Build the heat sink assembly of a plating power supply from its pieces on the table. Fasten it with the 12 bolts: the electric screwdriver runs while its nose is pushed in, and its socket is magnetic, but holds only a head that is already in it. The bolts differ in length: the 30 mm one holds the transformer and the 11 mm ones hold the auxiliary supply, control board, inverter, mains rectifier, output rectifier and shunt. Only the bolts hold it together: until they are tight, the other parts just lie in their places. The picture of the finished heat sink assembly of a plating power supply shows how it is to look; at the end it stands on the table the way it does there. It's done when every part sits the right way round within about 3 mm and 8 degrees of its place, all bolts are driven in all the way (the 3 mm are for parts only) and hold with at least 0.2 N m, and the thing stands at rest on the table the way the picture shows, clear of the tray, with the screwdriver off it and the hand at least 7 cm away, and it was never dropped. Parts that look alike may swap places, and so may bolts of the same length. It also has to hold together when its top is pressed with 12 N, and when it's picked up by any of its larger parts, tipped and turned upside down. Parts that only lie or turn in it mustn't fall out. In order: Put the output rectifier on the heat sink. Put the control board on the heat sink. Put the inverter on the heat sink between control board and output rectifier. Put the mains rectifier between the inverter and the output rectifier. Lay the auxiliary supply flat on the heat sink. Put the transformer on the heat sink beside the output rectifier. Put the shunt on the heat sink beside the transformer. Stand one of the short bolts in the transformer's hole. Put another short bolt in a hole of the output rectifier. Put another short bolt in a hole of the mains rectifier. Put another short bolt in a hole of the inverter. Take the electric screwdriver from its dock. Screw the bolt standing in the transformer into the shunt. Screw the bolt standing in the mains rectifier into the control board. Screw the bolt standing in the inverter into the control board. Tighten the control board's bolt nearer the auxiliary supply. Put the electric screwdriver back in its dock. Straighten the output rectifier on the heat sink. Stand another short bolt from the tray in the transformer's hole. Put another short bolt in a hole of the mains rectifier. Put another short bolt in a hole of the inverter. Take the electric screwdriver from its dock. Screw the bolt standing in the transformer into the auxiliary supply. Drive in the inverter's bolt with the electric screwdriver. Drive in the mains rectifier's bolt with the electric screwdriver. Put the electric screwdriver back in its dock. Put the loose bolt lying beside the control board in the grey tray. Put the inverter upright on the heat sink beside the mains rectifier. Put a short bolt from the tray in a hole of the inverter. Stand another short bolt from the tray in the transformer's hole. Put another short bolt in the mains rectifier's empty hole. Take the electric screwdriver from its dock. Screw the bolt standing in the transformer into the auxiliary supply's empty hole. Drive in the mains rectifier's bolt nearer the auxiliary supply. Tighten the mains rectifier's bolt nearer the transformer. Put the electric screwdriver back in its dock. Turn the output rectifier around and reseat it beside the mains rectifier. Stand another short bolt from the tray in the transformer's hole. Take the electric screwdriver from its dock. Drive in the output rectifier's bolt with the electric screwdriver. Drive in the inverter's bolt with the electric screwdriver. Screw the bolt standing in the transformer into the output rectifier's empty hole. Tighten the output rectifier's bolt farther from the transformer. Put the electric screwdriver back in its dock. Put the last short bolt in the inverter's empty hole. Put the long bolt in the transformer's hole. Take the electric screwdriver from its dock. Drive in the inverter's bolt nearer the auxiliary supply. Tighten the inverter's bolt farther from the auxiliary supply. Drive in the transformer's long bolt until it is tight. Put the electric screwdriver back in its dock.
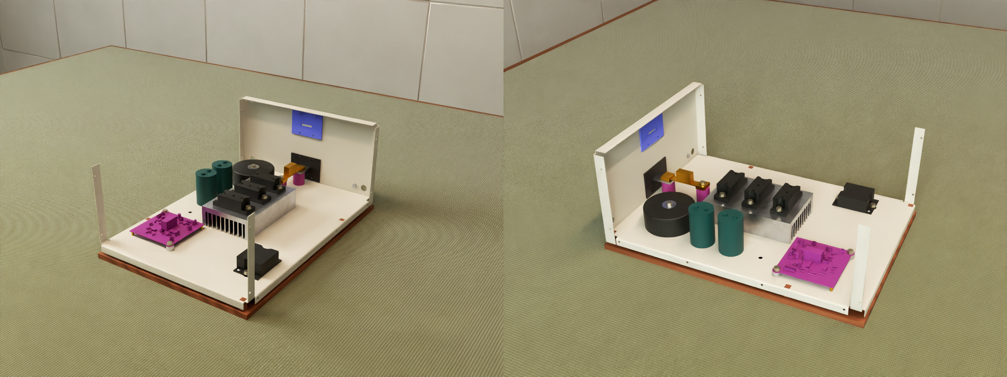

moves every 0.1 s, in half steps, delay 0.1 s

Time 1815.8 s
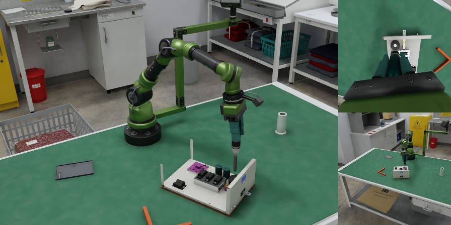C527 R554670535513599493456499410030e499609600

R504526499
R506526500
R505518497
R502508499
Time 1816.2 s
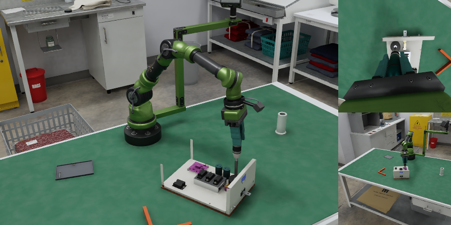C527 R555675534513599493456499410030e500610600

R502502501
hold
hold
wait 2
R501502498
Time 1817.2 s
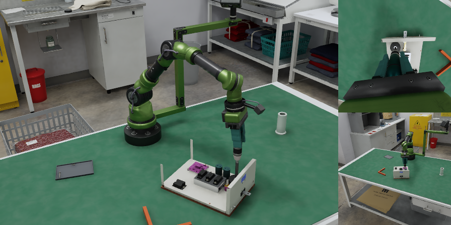C527 R555676534513599493456499410030e500611599

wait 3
R501502502
R501504502
R502504501
R500502500
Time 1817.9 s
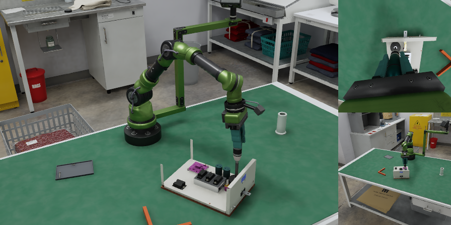C527 R555677534513599493456499410030e500611599

hold
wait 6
R500504500
R500508500
hold
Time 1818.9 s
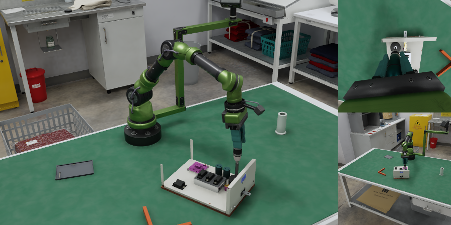C527 R555677534513599493456499410030e500611599

R500508500
R500508500
hold
hold
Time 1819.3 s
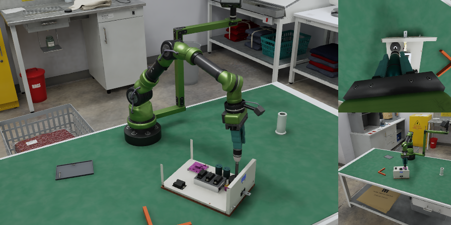C527 R555678534513599493456499410030e500611599

R501506498
R502504499
R502502501
R501502502
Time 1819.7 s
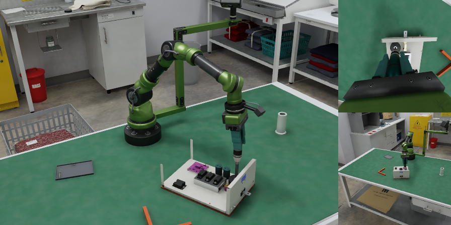C527 R556678534512599493456499410030e501611599

hold
R499504502
R499502502
hold
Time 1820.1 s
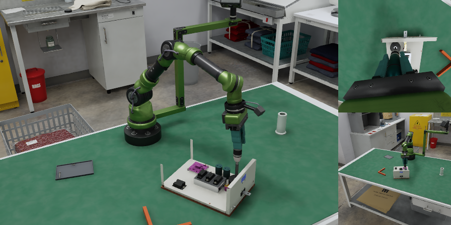C527 R555678534513599493456499410030e501611599

R500504500
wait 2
R500504500
hold
R502502501
hold
R502500501
hold
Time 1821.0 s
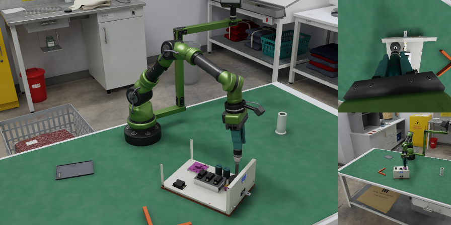C527 R555678534512599493456499410030e501611599

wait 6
R499500502
R499496502
R500490500
R500482500
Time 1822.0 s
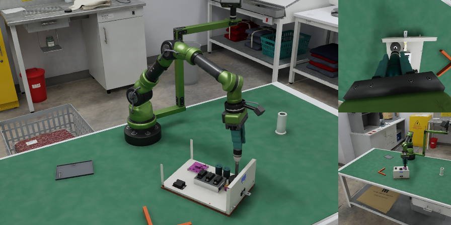C527 R556678534513599493456499410030e501611600

R498476499
R498472499
R498474499
R498478499
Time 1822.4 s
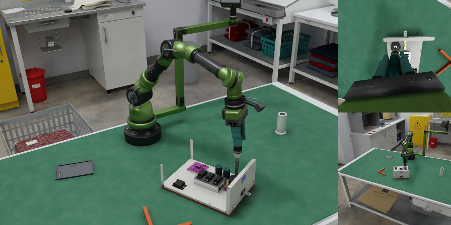C527 R555673535513599493456499410030e500610600

R496484501501500498500
R493488502
R493490504
R495492503
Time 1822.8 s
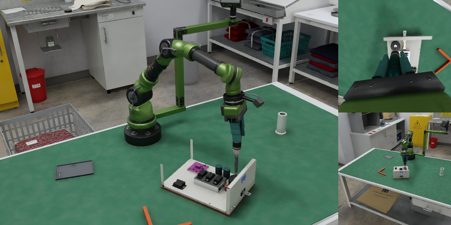C527 R554670535514599493456500410030e499610600

hold
hold
hold
hold
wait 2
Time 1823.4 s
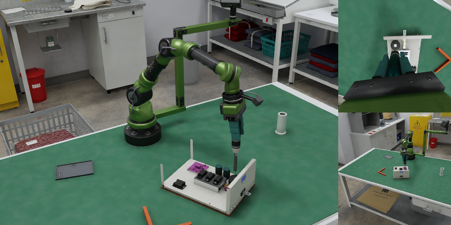C527 R554669535514599493456500410030e498609601

hold
hold
hold
hold
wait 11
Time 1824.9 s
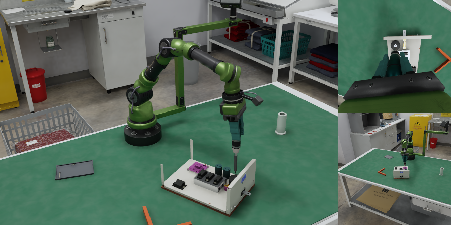C527 R554669535514599493456500410030e498609601

hold
hold
hold
hold
hold
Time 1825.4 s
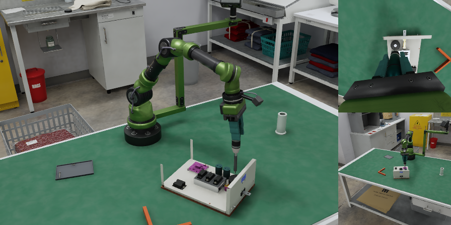C527 R554669535514599493456500410030e498609601

hold
hold
hold
hold
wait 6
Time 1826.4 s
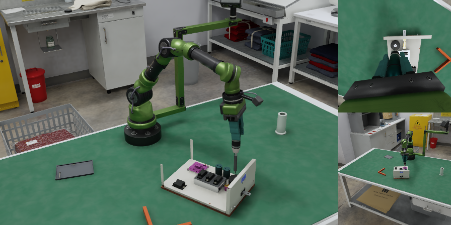C527 R554669535514599493456500410030e498609601

hold
hold
hold
hold
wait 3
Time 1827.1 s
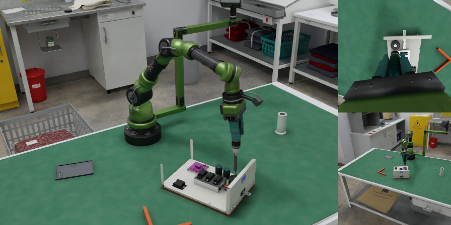C527 R554669535514599493456500410030e498609601

hold
hold
hold
hold
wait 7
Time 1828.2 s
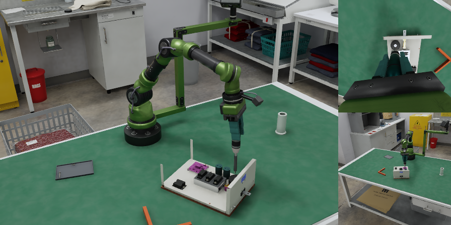C527 R554669535514599493456500410030e498609601

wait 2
R494496500
R483496501
R468492501
R457490504
R451490502500498500500
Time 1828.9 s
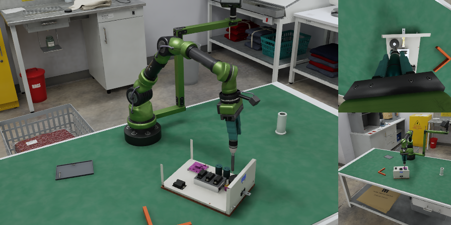C527 R550669535514599493456500410030e496607602

R454492501
R464494502
R477494501
R489496501
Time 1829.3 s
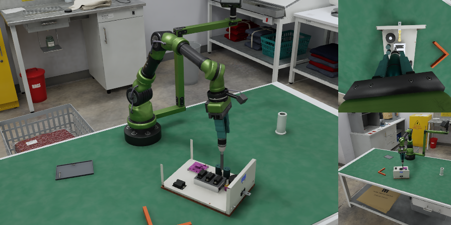C527 R541667536514599493457500410030e491603604

hold
hold
R500498500
hold
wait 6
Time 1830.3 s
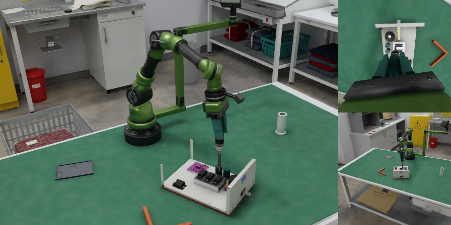C527 R540667536514599493457500410030e490603605

hold
hold
R500502500
R502508499
R504516499
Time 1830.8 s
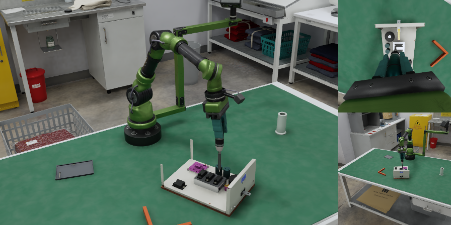C527 R540667536514599493457500410030e490603605

R507522498
R506522500
R504516499
hold
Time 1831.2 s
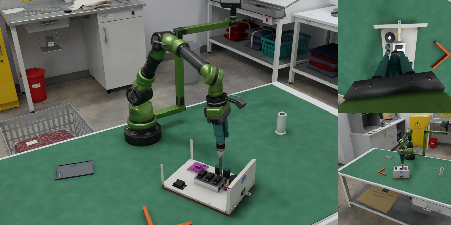C527 R541672535514599493456500410030e491604604

R500500500
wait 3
R500500500
R501502498
R501504498
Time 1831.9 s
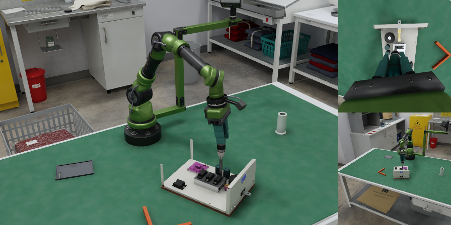C527 R541673535514599493457500410030e491604604

R501504498
R500504500
R500504500
hold
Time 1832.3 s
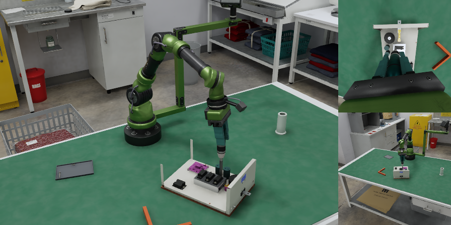C527 R541674535514599493457500410030e492604603

hold
R499500502
hold
R500498500
hold
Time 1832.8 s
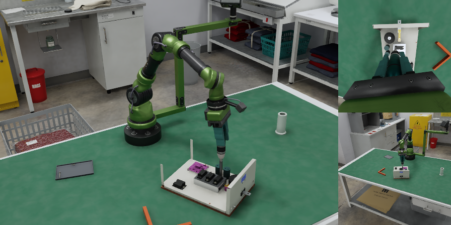C527 R541674535514599493457500410030e492604604

hold
Re509502505
R500500500
R500504500
hold
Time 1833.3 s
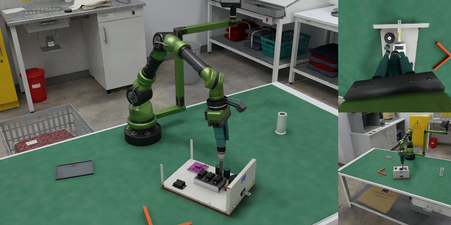C527 R541675535514599493457500410030e493604604

hold
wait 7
R499502502
R498502501
hold
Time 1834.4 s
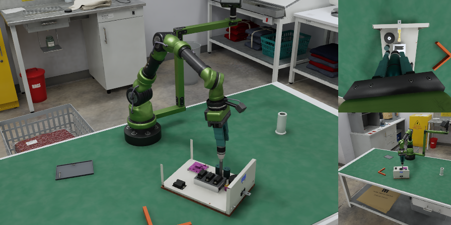C527 R541675535514599493457500410030e493604604

R498500499
R501500498
R502498499
R502500501
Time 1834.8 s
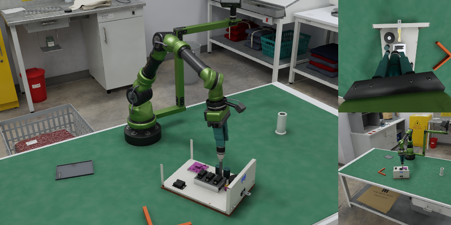C527 R541675535514599494457500410030e493604604

R501500502
R501500502500500500500
hold
R499500502
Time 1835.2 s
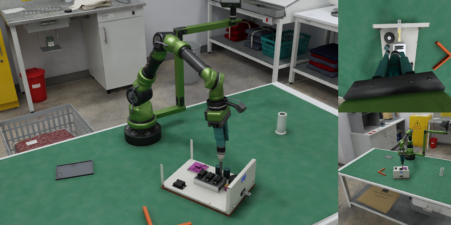C527 R541675535513599493457500410030e493604604

R498500501
R498500499
hold
R499500498
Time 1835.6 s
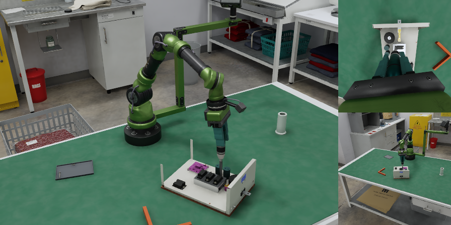C527 R541675535514599493457500410030e493604604

R501500498
R500502500
hold
R499500502
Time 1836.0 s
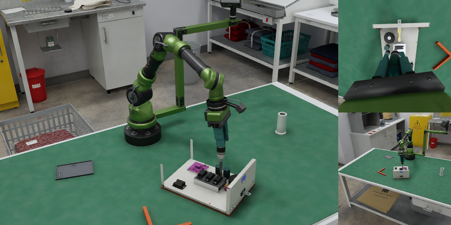C527 R541675535514599494457500410030e493605604

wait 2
R500500500
hold
Re508504502
R500502500
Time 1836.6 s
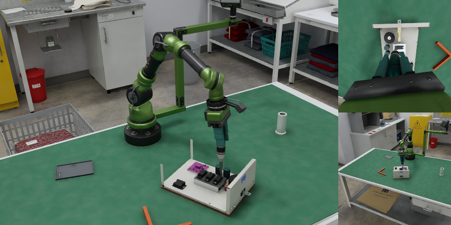C527 R541675535513599493457500410030e493604604

R500508500
R500512500
R500514500
R500512500
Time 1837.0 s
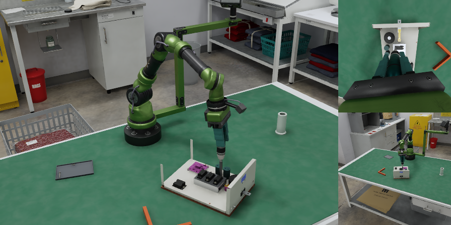C527 R541676535513599493457500410030e494605605

R500512500
R500512500
hold
R500512500
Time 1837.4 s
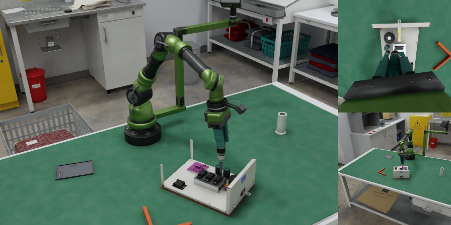C527 R541676535513599494457500410030e494605605

hold
R499514502
hold
hold
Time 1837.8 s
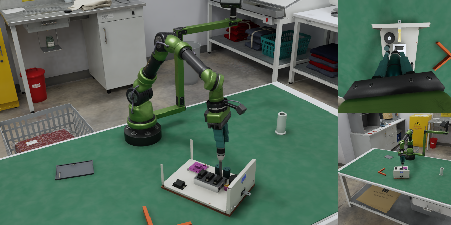C527 R541676535513599494457500410030e494605605

hold
hold
hold
hold
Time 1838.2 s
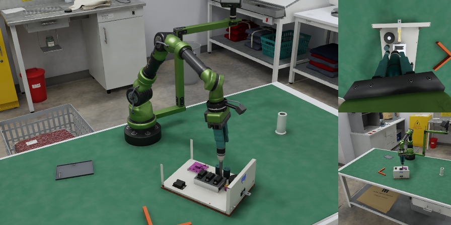C527 R541676535514599493457500410030e494605605

R500514500
hold
hold
hold
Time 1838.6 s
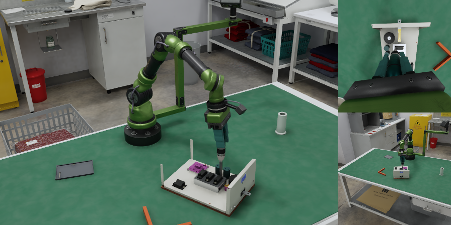C527 R541677535513599493457500410030e494605605

hold
hold
hold
hold
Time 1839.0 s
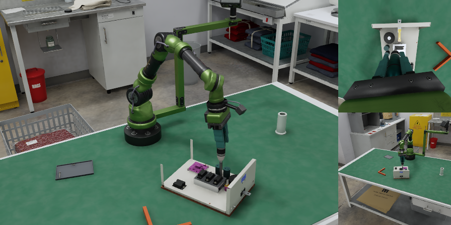C527 R541677535513599493457500410030e494605605

R500514500
hold
hold
R500512500
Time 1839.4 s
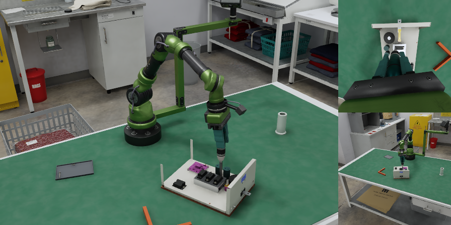C527 R541677535513599494457500410030e494605604

hold
hold
hold
hold
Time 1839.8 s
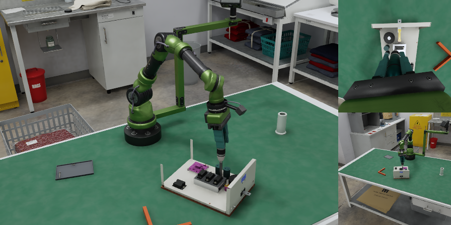C527 R541677535513599494457500410030e494605604

hold
hold
hold
hold
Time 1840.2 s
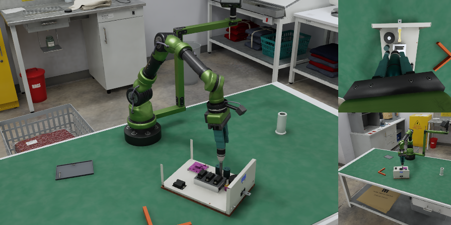C527 R541677535513599494457500410030e494605604

Re509504505
hold
hold
hold
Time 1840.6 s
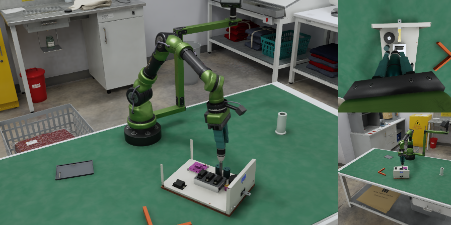C527 R541677535513599494457500410030e495605605

hold
hold
hold
hold
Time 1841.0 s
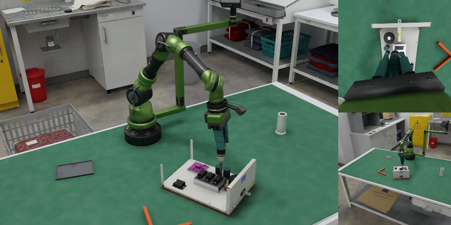C527 R541677535513599494457500410030e495605605

hold
hold
hold
hold
